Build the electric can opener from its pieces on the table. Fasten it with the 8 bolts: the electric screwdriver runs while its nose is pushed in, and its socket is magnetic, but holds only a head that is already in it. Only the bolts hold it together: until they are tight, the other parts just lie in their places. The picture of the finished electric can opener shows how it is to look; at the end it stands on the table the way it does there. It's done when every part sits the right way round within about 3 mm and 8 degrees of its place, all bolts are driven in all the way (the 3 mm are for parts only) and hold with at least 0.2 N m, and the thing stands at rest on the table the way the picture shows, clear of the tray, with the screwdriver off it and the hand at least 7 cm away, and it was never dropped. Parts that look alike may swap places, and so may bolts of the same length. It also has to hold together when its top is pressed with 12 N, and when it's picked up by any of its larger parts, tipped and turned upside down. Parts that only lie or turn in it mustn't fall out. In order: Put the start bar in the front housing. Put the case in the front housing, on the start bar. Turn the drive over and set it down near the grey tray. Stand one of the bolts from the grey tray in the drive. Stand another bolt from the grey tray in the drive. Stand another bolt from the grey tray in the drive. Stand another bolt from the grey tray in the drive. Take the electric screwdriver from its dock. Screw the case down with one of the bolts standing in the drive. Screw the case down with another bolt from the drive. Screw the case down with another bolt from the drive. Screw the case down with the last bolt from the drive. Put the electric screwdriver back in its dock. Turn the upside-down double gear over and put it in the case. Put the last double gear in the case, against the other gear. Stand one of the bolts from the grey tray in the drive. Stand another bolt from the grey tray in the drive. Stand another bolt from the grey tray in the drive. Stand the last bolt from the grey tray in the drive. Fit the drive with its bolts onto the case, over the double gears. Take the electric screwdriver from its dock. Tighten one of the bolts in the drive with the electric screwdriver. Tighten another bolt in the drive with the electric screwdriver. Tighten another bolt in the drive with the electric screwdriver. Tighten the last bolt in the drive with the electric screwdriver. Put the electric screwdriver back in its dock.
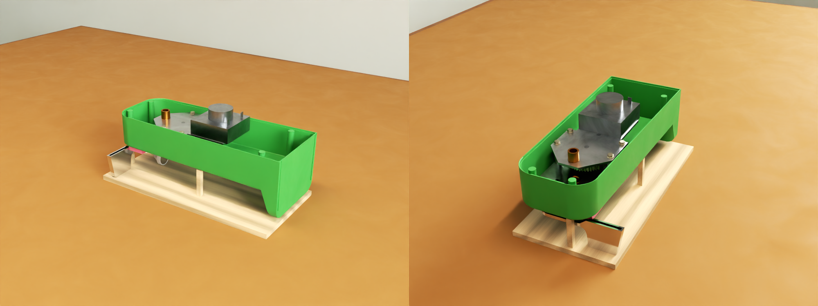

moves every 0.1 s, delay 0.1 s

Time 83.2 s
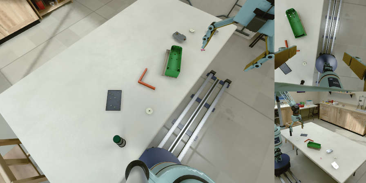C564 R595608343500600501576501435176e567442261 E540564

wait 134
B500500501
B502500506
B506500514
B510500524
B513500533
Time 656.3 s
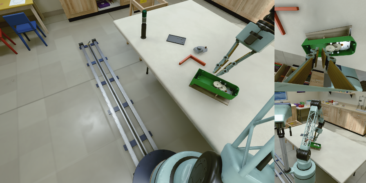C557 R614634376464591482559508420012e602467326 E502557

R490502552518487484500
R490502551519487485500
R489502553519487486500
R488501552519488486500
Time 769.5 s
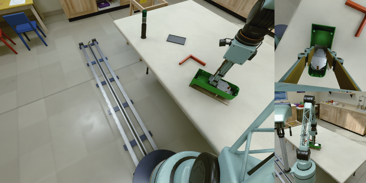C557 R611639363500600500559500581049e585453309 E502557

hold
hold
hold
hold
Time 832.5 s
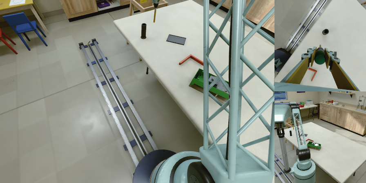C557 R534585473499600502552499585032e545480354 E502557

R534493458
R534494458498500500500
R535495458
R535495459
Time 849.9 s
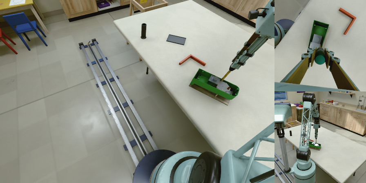C557 R622610365498600499547501588032e581445290 E502557

hold
R499505500
hold
hold
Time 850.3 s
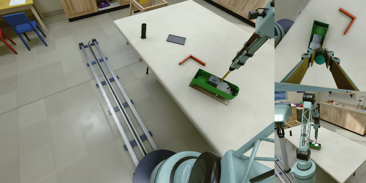C557 R622610365499600499547501588032e581445290 E502557

R500504499
hold
hold
R500505500
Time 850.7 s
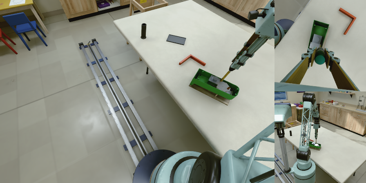C557 R622610365499600500547501588032e581445290 E502557

hold
hold
hold
hold
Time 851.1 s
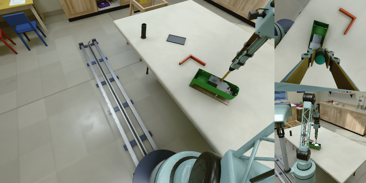C557 R622610365498600499547501588032e581445291 E502557

hold
hold
hold
hold
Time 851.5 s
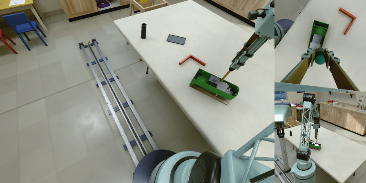C557 R622611365498600499547501588032e581445291 E502557

R500505500
hold
hold
hold
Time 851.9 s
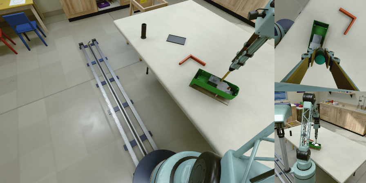C557 R622611365498600499547501588032e581445291 E502557

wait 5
R500502500501499500500
R500499500501497500500
R500496500501496499500
R500495500500496499500
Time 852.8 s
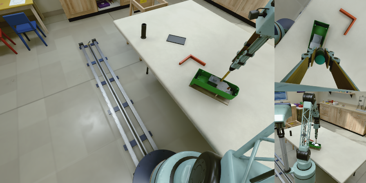C557 R622609365498600499544501590032e581444290 E502557

R500495500500497500500
R500494500
R500495500
R500495500501500499500
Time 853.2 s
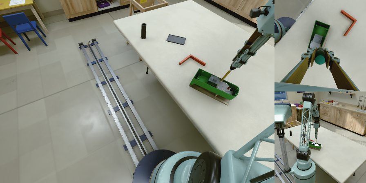C557 R622608365498600500542501591032e580444289 E502557

R500494500
R500492500
hold
R500497500
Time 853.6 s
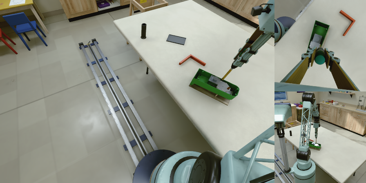C557 R622606365499600500542500591032e579443287 E502557

hold
hold
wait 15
R499495499
R497490496
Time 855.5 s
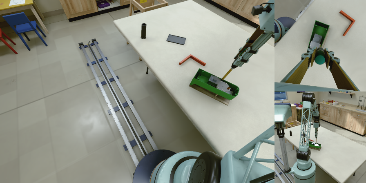C557 R622605365499600500542500591032e579443286 E502557

R492487489
R487489482499500500500
R483494477
R482500475499500501500
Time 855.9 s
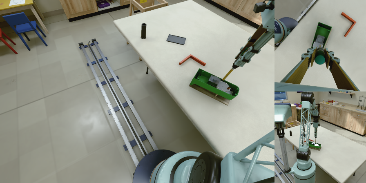C557 R618601358500600500542500591032e574440279 E502557

R486507480
R491512487
R496512495
R498509498
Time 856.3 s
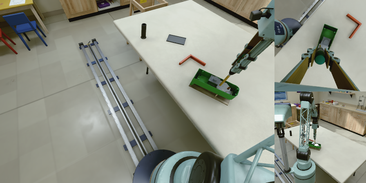C557 R613605352499600500542501591032e573440276 E502557

R500505500
hold
R500499500
hold
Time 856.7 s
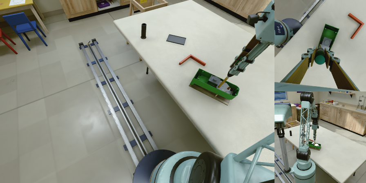C557 R613607352498600499542501591032e574440278 E502557

hold
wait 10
R500501500
R501504500
R501506500
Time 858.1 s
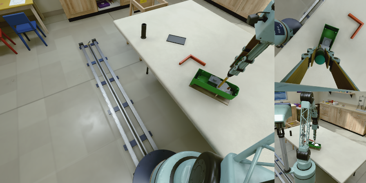C557 R613608352499600499542501591032e574440278 E502557

R500506500
R500506500
hold
R500503500
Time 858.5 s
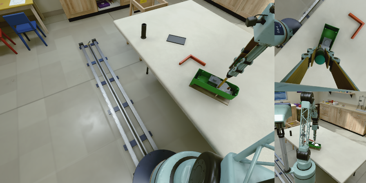C557 R613609353498600499542501591032e575441280 E502557

R500504499
hold
R500504500
R500504500
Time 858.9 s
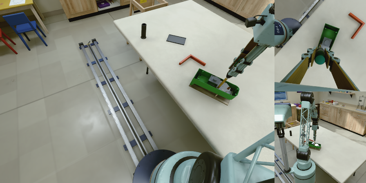C557 R613609352499600499542501591032e575441280 E502557

hold
R500504500
R499505500
hold
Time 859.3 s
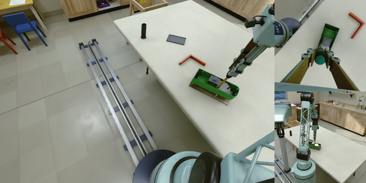C557 R614610352499600500542501591032e575441280 E502557

hold
hold
R500505500
hold
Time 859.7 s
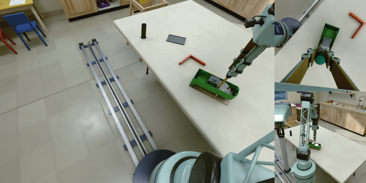C557 R614610353499600499542501591032e575441280 E502557

hold
R499505500
hold
hold
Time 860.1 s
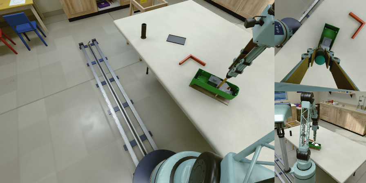C557 R614610353499600499542501591032e575441280 E502557

hold
hold
hold
R499505500
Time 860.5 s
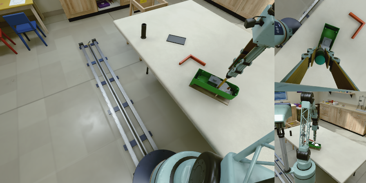C557 R614610353499600499542501591032e575441280 E502557

hold
R500505499
hold
R500505500
